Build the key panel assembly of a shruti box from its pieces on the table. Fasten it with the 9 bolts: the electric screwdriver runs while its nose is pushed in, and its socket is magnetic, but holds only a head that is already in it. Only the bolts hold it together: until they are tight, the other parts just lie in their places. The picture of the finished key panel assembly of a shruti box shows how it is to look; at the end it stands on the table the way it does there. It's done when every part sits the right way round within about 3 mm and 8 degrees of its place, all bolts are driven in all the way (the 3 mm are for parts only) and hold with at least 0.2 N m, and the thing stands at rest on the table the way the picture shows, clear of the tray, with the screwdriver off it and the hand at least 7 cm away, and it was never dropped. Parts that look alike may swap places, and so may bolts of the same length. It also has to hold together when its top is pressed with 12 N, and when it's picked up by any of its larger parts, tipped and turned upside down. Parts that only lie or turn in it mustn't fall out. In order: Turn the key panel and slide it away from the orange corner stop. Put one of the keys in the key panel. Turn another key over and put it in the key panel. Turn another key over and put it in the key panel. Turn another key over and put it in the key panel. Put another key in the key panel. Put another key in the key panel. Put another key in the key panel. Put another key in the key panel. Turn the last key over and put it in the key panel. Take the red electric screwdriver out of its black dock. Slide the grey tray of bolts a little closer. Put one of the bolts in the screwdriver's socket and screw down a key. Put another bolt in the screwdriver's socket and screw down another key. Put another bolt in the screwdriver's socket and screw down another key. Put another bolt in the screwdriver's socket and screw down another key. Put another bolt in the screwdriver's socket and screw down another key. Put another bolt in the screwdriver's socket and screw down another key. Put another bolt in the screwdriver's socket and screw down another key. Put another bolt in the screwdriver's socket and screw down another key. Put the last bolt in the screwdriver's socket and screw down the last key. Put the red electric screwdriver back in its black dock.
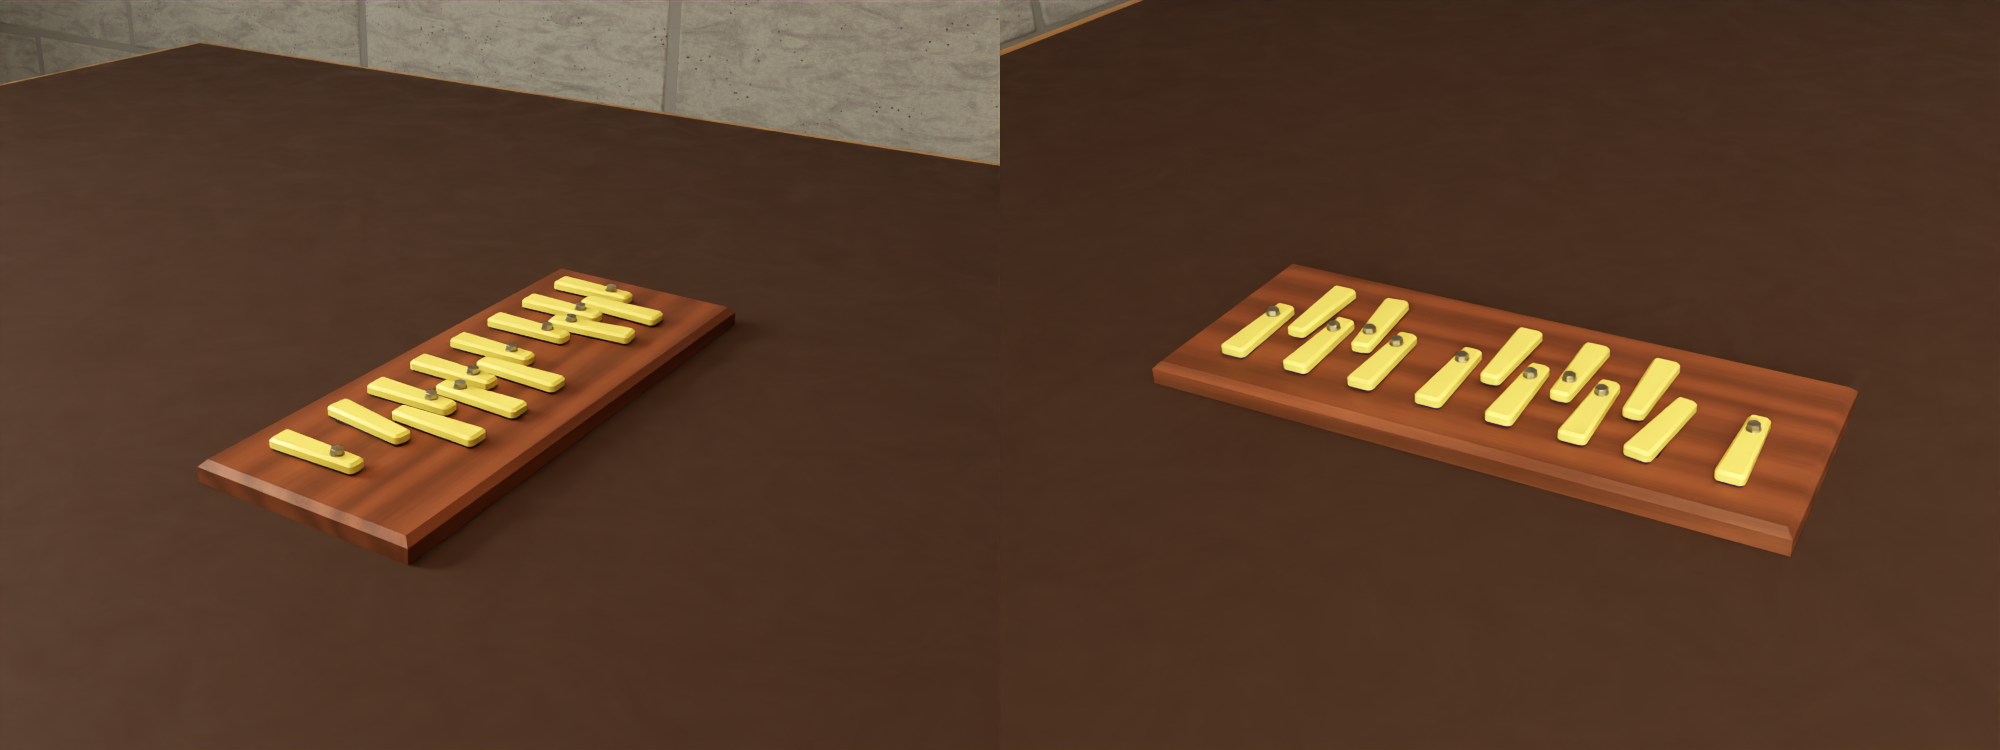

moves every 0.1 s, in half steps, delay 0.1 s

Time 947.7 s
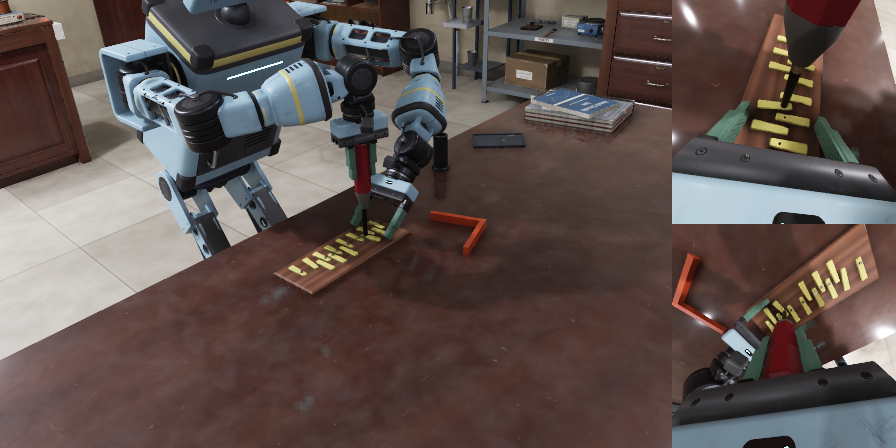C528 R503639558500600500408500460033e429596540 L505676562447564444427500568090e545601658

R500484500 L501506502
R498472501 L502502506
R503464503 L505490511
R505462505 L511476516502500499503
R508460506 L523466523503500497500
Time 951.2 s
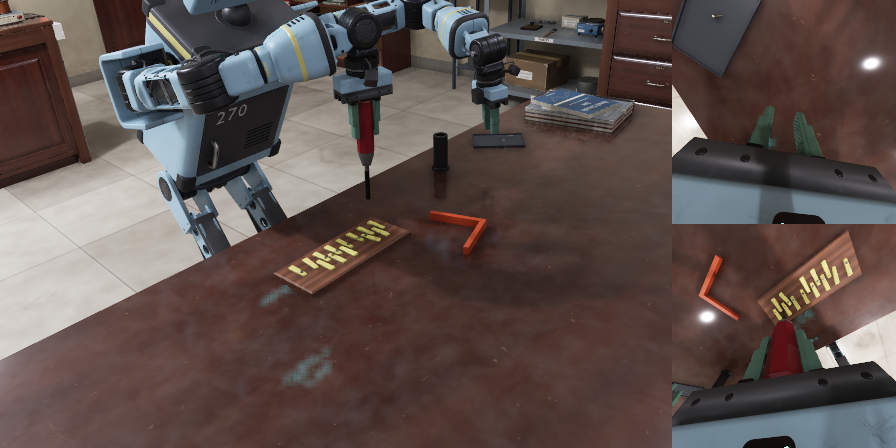C528 R506617561499600500408499460033e433579545 L592656653508600502534499406025e550584717

L527514561499424502497
L526512557499426502500e495504520
L526514557499424502496
L526516557496424501500
L525518559496424501496
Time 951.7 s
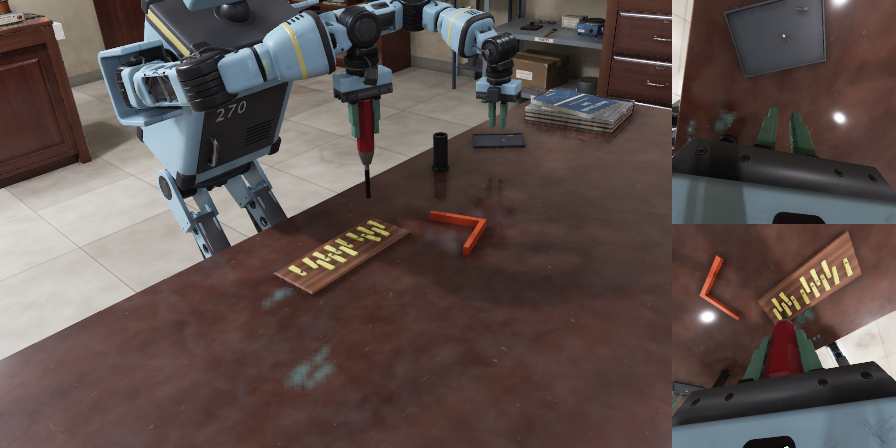C528 R506617561499600500408499460033e433577545 L600660670502600504588500453018e549586722

L528512555496424501500
L526514555496426501500
L524518549496434499500
L525524545498440499497
L519528532500456500500
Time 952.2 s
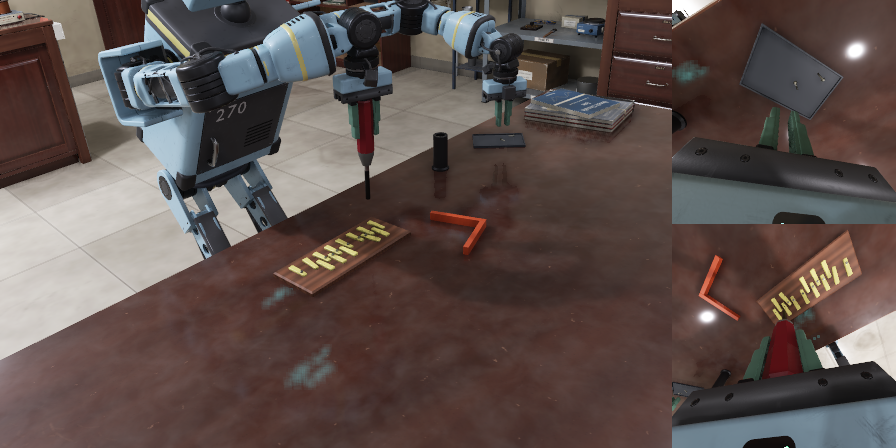C528 R506617561499600500408499460033e433578545 L607665685500600500598500519011e547590728

L512530521500472500500
L505526511499488498500
L501518504
L501510502500500500500
hold
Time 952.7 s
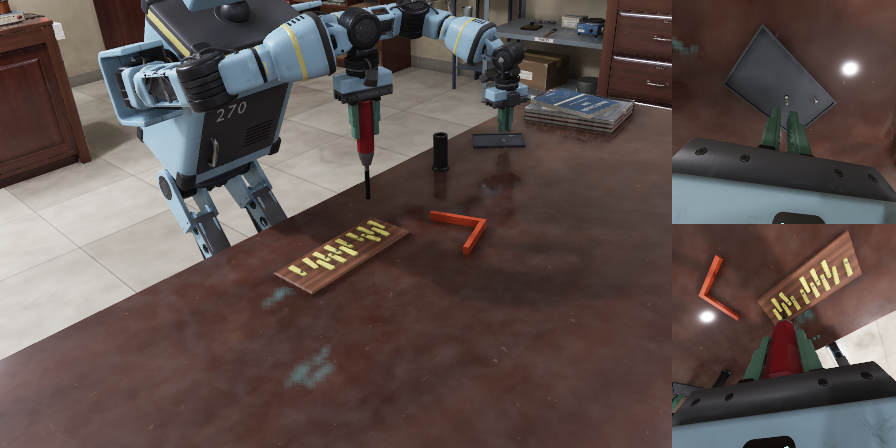C528 R506617561499600500408499460033e433578545 L610671689500600500593500536011e547592727

hold
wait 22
L498502501
L498508501500498500500
L501516502
L503522503500496500500
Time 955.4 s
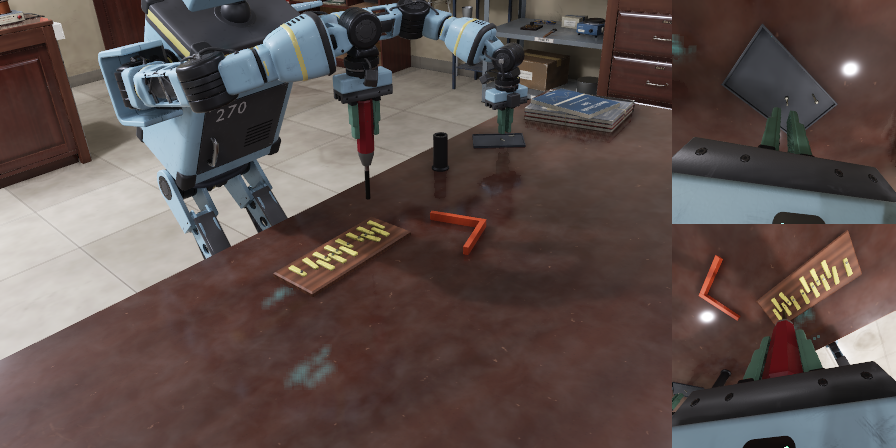C528 R506617561499600500408499460033e433578545 L609672689500600500593500537011e547593727

L501524504
L501522504
L501518504500498500500
L501514502
L500508500
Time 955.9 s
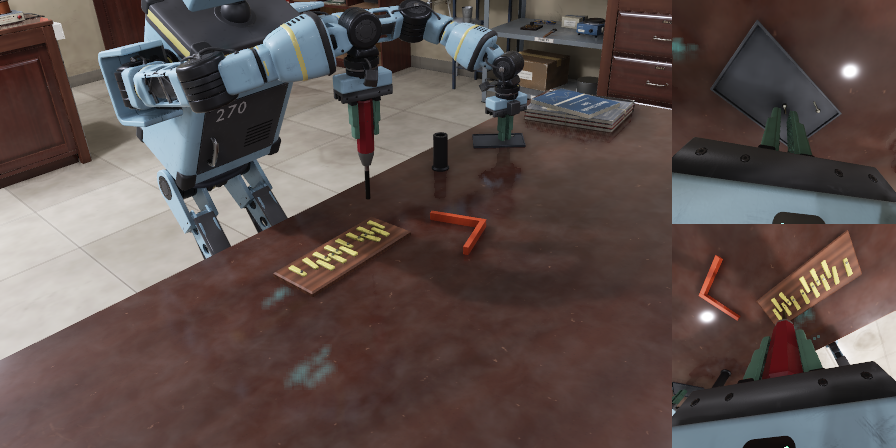C528 R506617561499600500408499460033e433578545 L610678690500600500592500539011e548595725

L500504500
hold
hold
L500500500500500500489
hold
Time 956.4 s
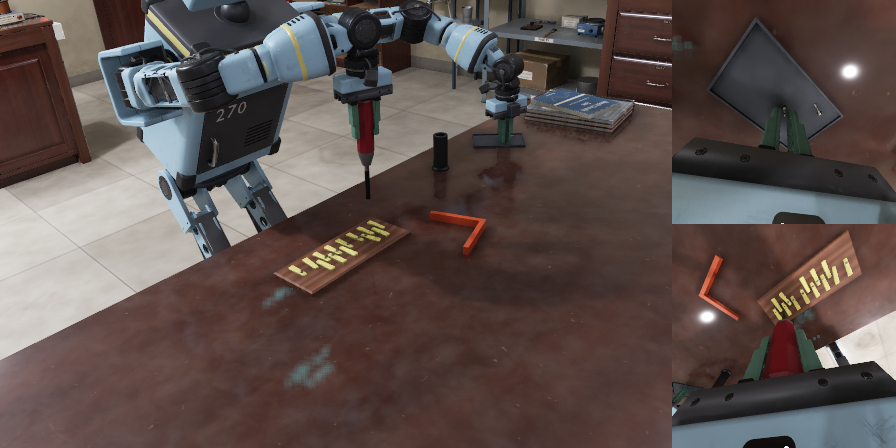C528 R506617561499600500408499460033e433578545 L610680690500600500592500539010e548595725

hold
hold
hold
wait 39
L498500501500500500508
L499494502
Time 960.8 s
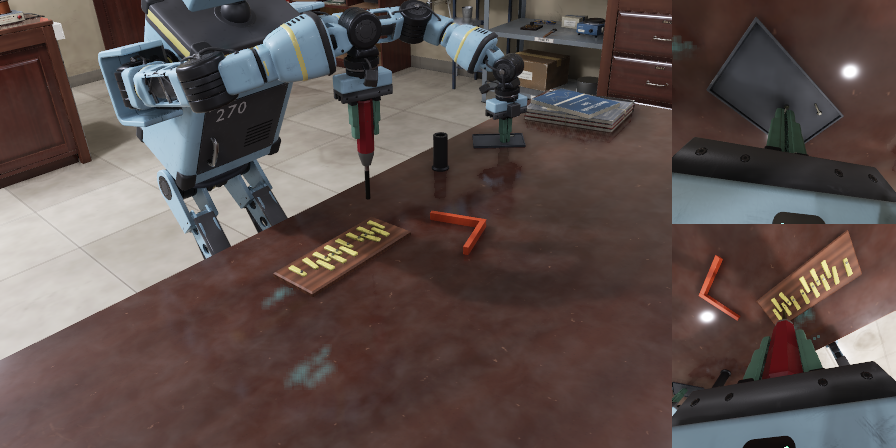C528 R506617561499600500408499460033e433578545 L610680690500600500592500539002e548595725

L501488502
L500476500
L499464496500502500500
L496456493500512500500
L492456488502524501500
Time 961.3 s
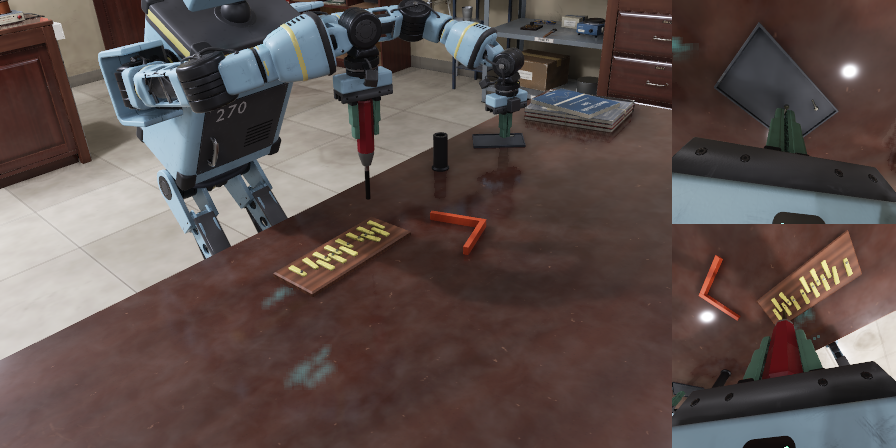C528 R506617561499600500408499460033e433578545 L610675689500600500592500539002e547594727

L485462477507542502500
L483468468509558502500
L479472462511568501500
L478472460512572499500
L478474458512574497500e503482489
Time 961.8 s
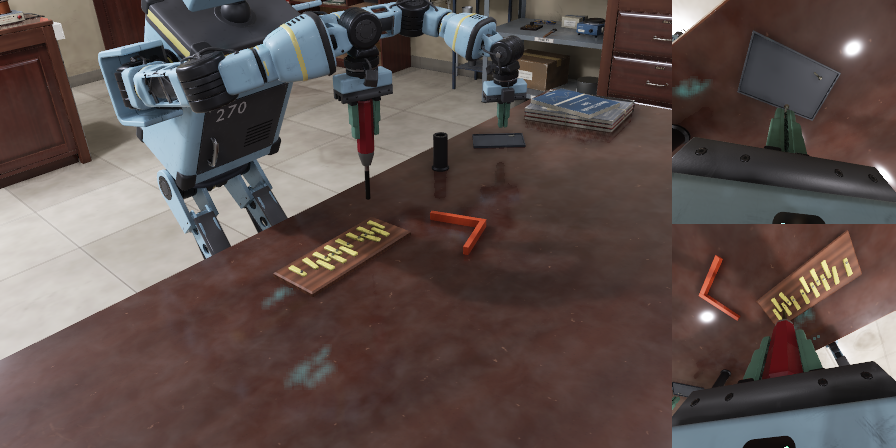C528 R506617561499600500408499460033e433578545 L606665683500600506600500496002e547591726

Re500504500 L478474458512576497500
L479474456511576495500
L480476460509576493500
L484472457506574492500
L482474457506574492500
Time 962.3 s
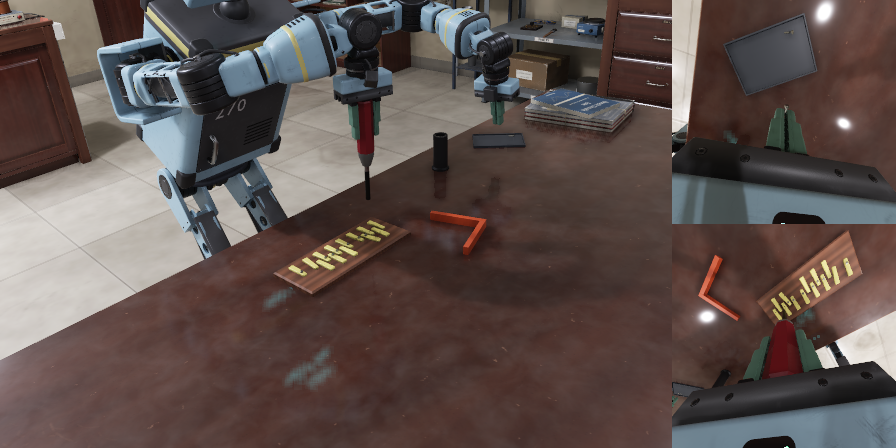C528 R506617561499600500408499460033e433579545 L601658672511599513577500436002e548587725

L481474453506576490500
L481474453503576489500e496488507
L480474452501574489500
L478476450501574489500
L474482451499576488500
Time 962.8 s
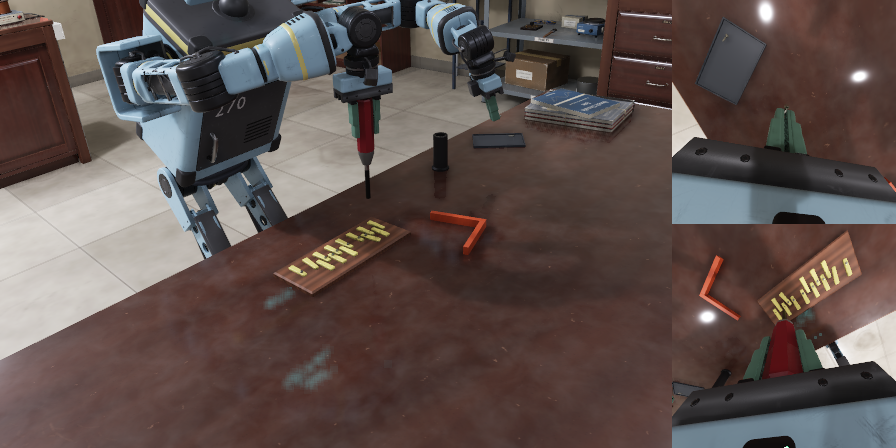C528 R506617561499600500408499460033e433577545 L595650658528596502508499400002e547585726

L472482452497576488500
L466488453495574489500
L460492453493576490500
L456496454492576492500
L456498454492576492500
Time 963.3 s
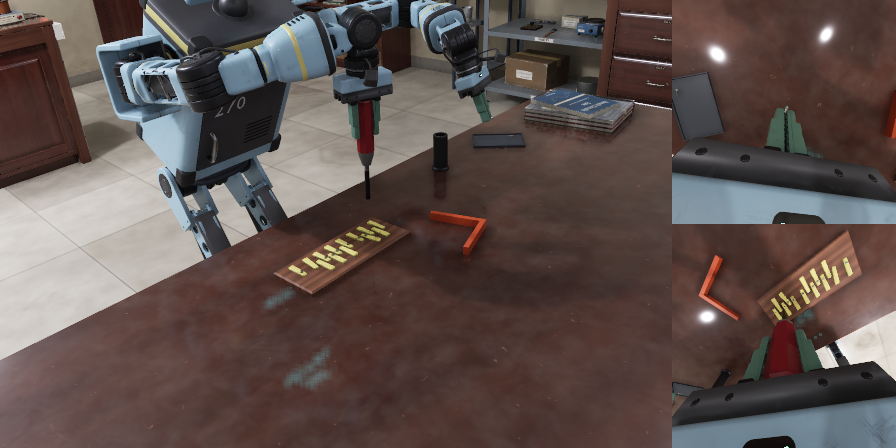C528 R506617561499600500408499460033e433578545 L586646645531592476440500420002e545586731

L456498454490576494500
L453498457489576497500
L453498457489576497500
L451498458489576497500
L449498458487576499500e511494474
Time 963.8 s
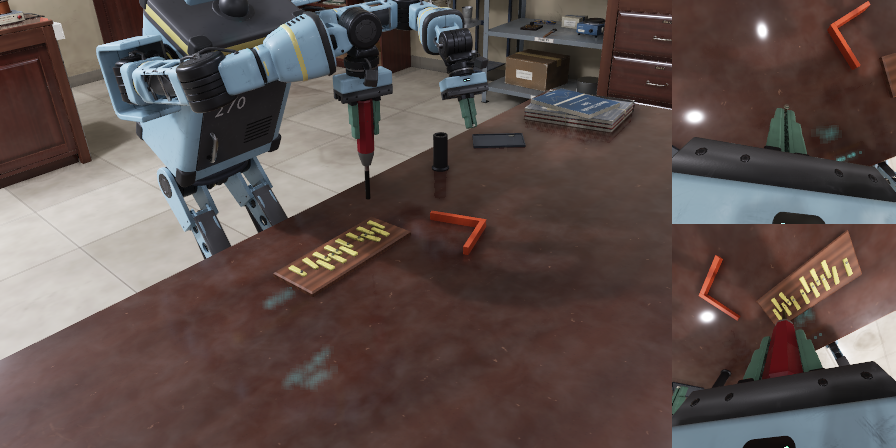C528 R506617561499600500408499460033e433578545 L574645633509587452402499480002e545588732

Re502506499 L447498461488576501500
L447498461488576503500e520498453
L446502463489578505500
L452492462487578506500
L448508469491576507500e522508421
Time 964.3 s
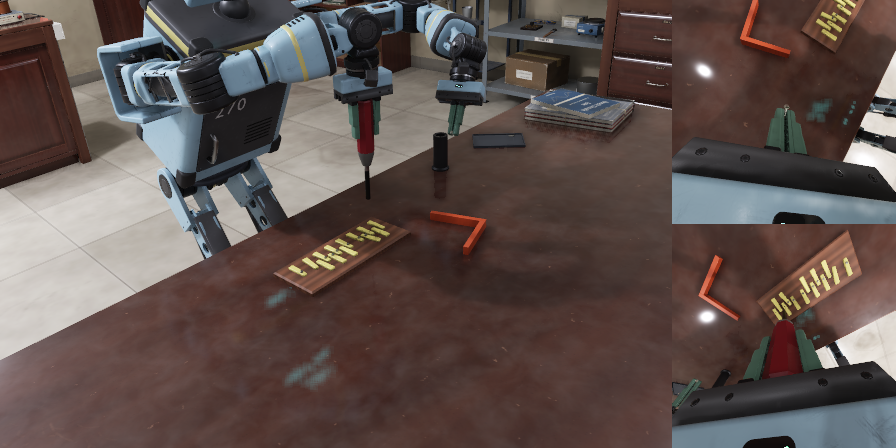C528 R506617561499600500408499460033e433578545 L561645623475582448410500543002e549588721

L452508468492574508500
L454510469493570510500
L451514460490556515500
L449520452489534520500e504526420
Re500498500 L444526441489512526500
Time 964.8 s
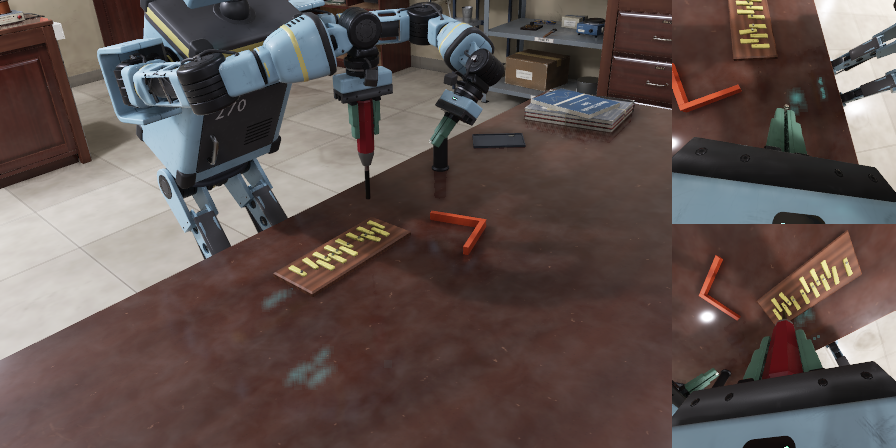C528 R506617561499600500408499460033e433579545 L546647612437573473461500592002e553592697

L439528432488492530500
L437524424486480533500
L436526420485474535500e493556475
L436526418481470536500
L433528417481470535500
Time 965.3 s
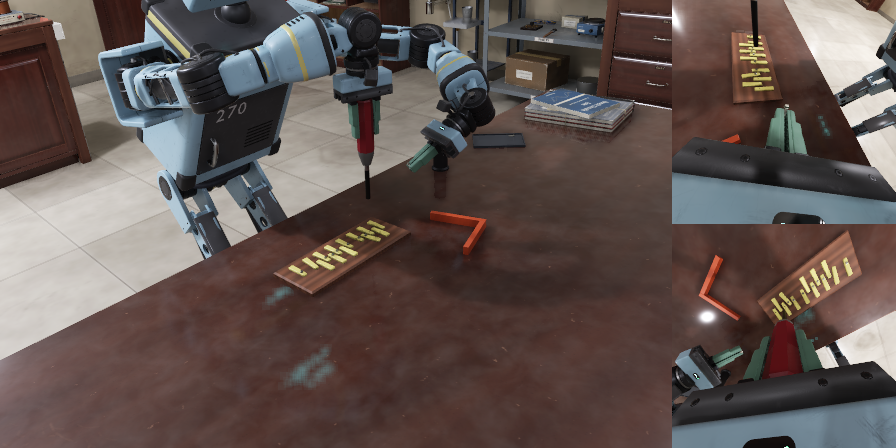C528 R506617561499600500408499460033e433579545 L530654593421548461456500590002e552605685

L436526418478470531500
L439526422477472529500
L445518430482476524500e470566475
L452512439485480519500
L461506451489488511500
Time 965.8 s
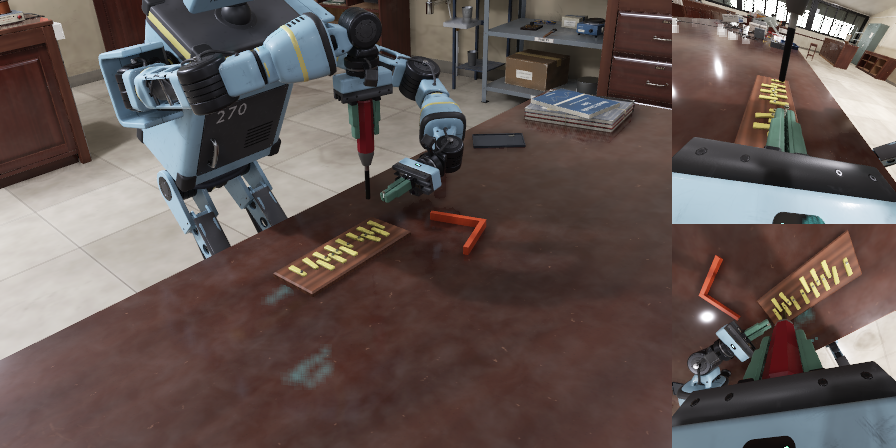C528 R506617561499600500408499460033e433579545 L513661571425515436435500576002e546625678

L469504465495494505500
L479498477499496502500
L488498487
L495498495
hold
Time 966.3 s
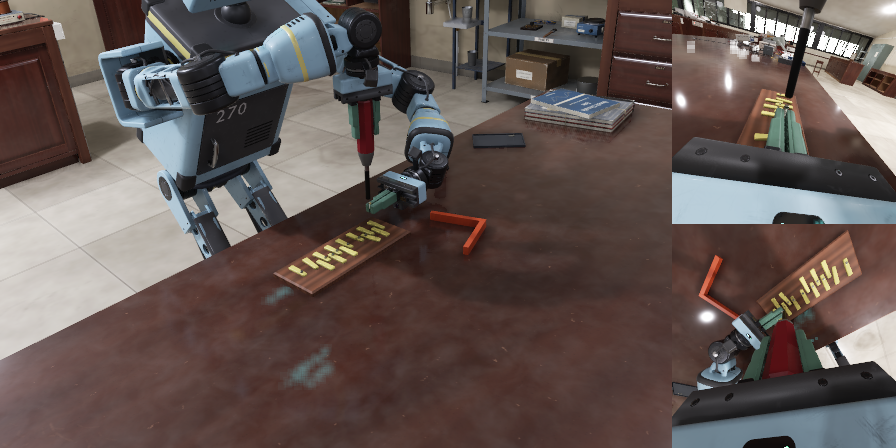C528 R506617561499600500408499460033e433579545 L505661562428507431431500572002e542632673

hold
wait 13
R500500500
R501504502
R501508502
R501510502
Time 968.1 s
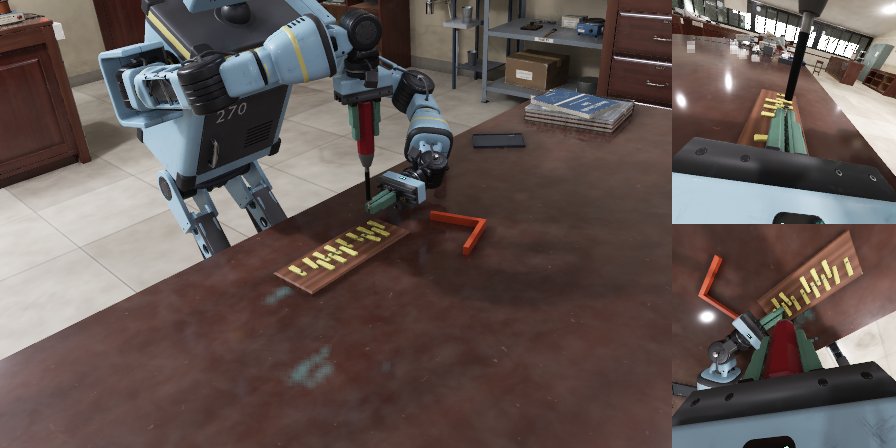C528 R506618561499600500408499460033e433579544 L505661562428507431431500572002e542632673

R501512502
R501514502
R501516502
R500518500 L500494500500502500508
R498514499
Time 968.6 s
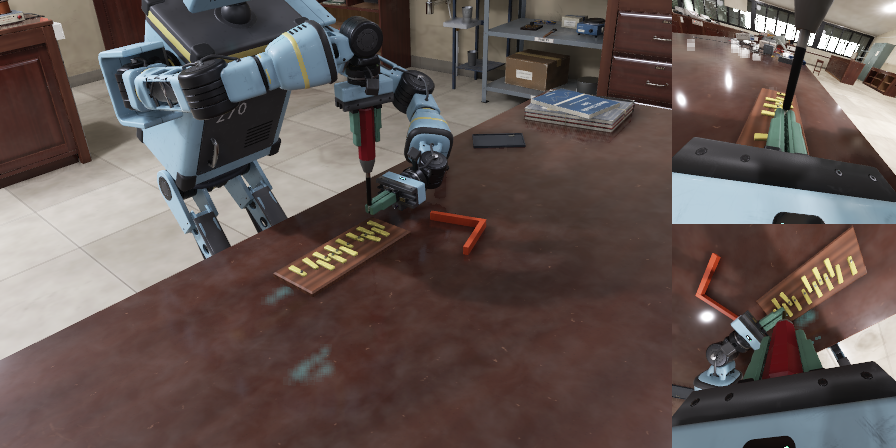C528 R506622561499600500408500460033e433581544 L505662562428508431431500572003e542632673

hold
hold
R500500500
R500498500 L500496500
R500498500500500500500 L500500500500500500500
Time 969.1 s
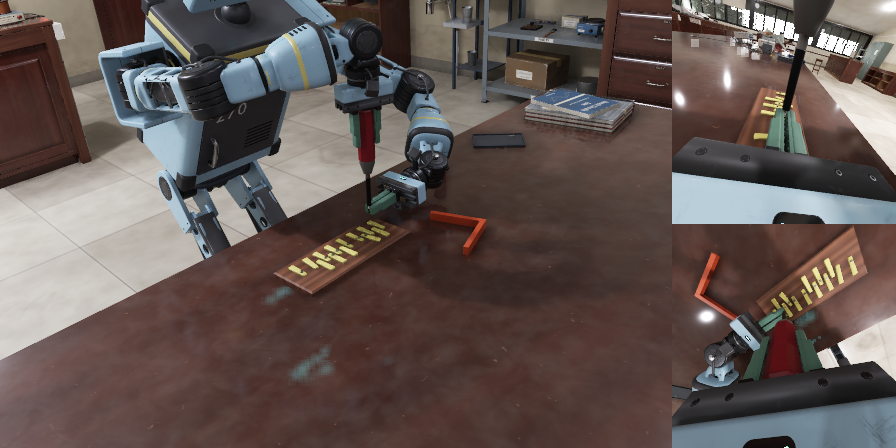C528 R506622561499600501408499460033e433582544 L505662562428508431431500573003e542631672

hold
hold
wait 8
R500498500
R500496500 L500496500
R501494502
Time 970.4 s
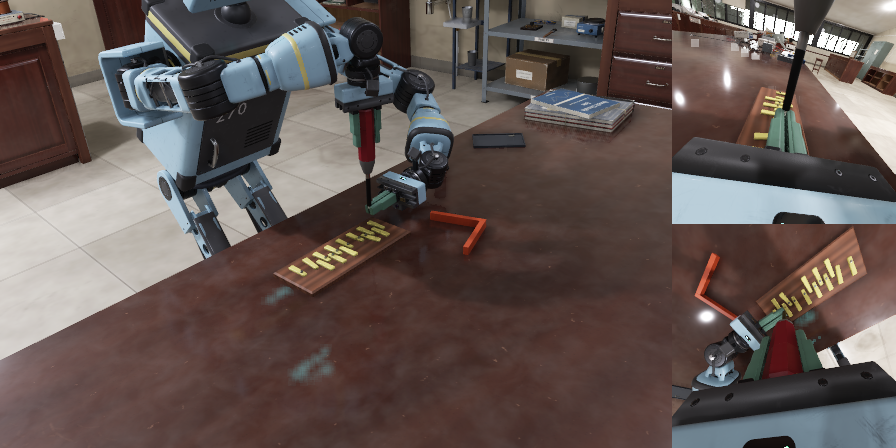C528 R506622561499600501408499460033e433581544 L505662562428509432431500573002e542631672

hold
hold
hold
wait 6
L498502501500500500514
hold
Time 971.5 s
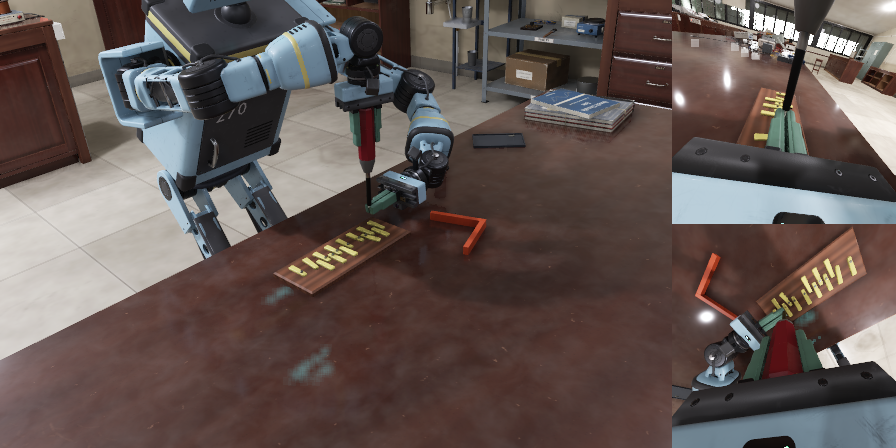C528 R506621561499600500408499460033e433581544 L505662562428509432431500573002e542631672

L500500500500500500509
L502500501
R498498501 L505502505500500500515
R496504499 L508506508501500498500
R496510499 L509510510505500495521
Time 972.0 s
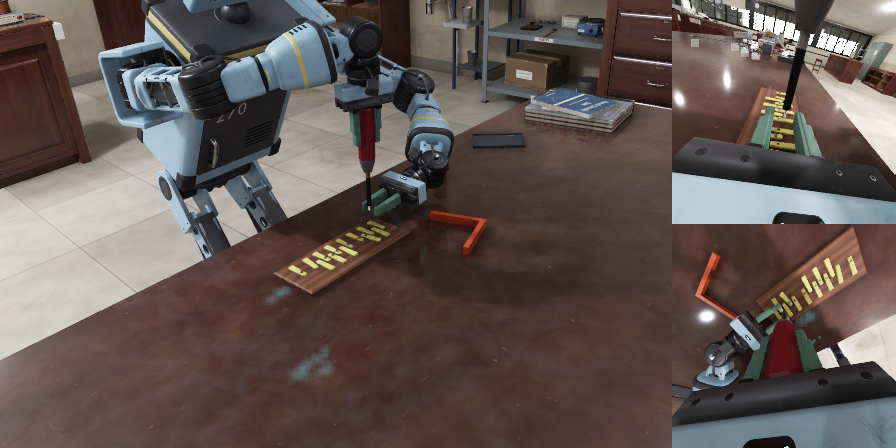C528 R506622561499600501408500460033e433581544 L505662563428509432431500573034e542631673

R493516498 L509516510513500488500
R491520498 L507522509523498477525
R493524498 L502528506534498466500
R494526500 L499532504540498458518
R496526499 L503532503539498460500
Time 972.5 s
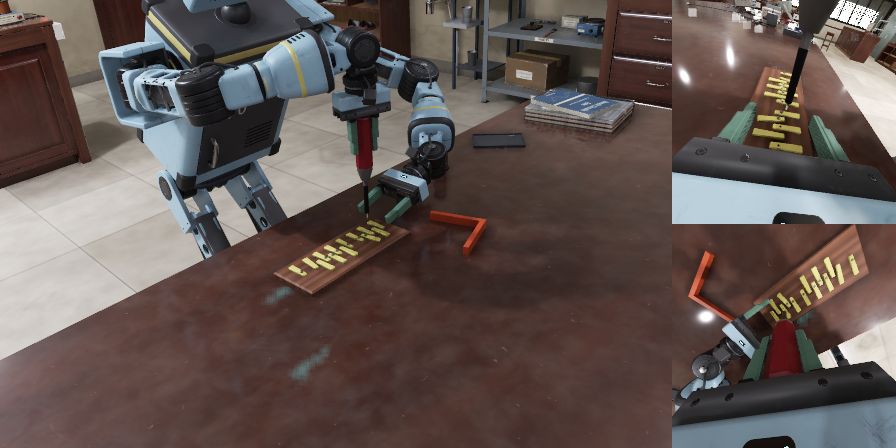C528 R505627561499600501408500460033e431584542 L507667565432532434431499572074e546621672

R498524501 L504530505534498466503e499400446
R500518500 L503526503523498477500
R500508500 L502520501513498488500
L501520502507500494500
L500514500
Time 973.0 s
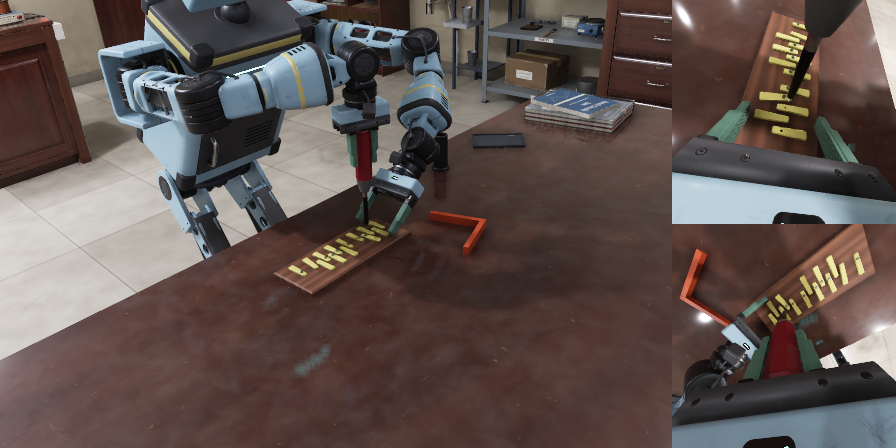C528 R504633561499600501408500460033e430587541 L508675566445564446429499570090e547601662

L499512502
L499512504
hold
hold
hold
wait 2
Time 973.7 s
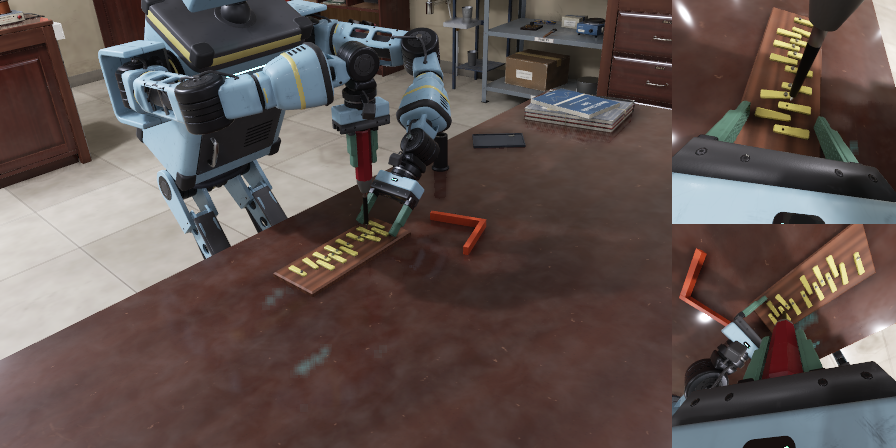C528 R504633561499600500408500460033e430587541 L508676565446564446429500570090e546602661

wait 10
R502500499
R504502501
R504504501
R507504502
R507504502
R505502503
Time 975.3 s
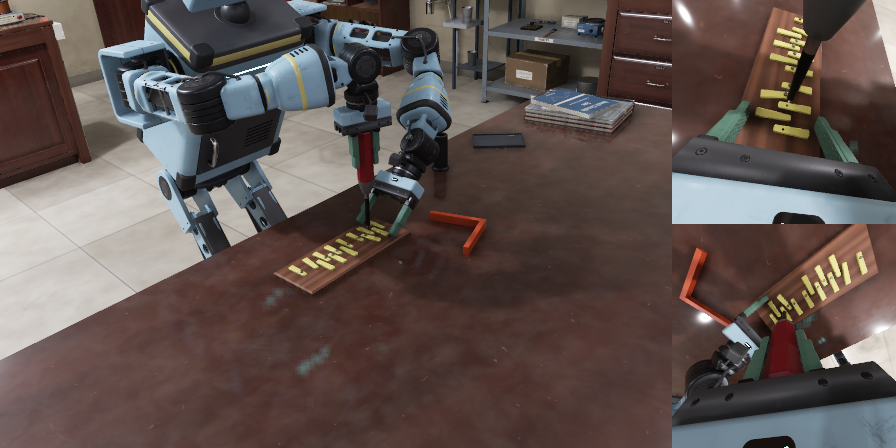C528 R505634561499600500408500460033e431588542 L508676565446564446429500570090e546602661

hold
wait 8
R502500499
R501502498
hold
R499502498
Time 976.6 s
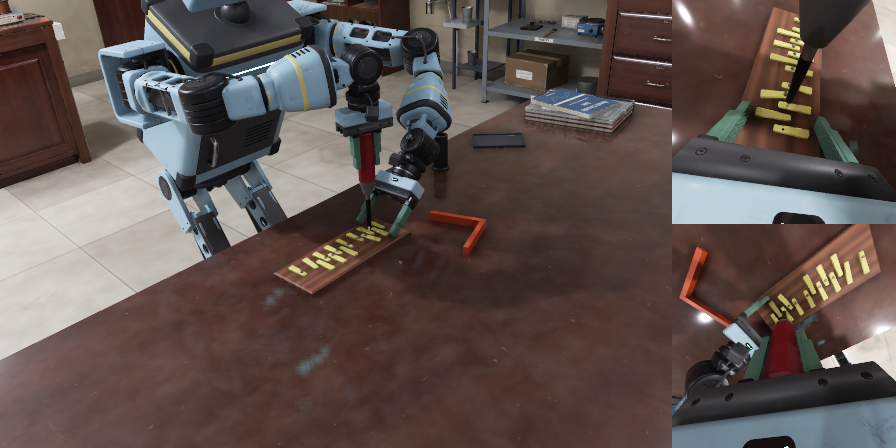C528 R505635562499600500408500460033e432588542 L508676565446564446429500570090e546602661

R500502500
R500502500
R502502499
R502502499
R500502500
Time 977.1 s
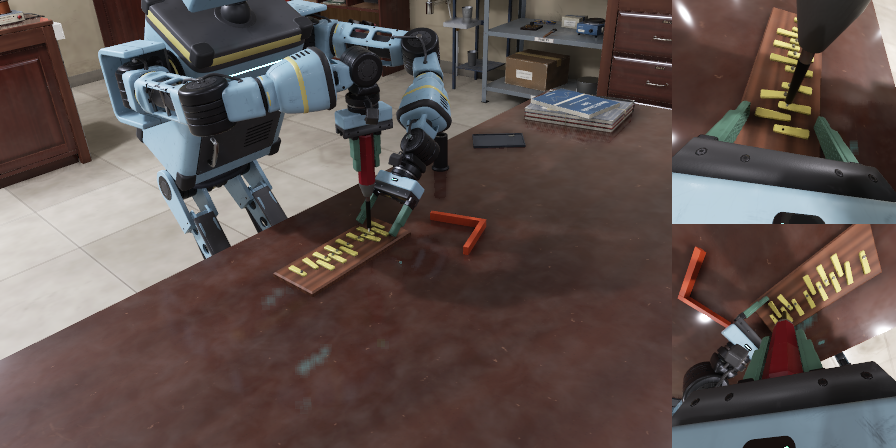C528 R505636561499600500408500460033e432589542 L508676565446564446429500570090e546602661

R500502500
R500502500
hold
R500502500
R500502500
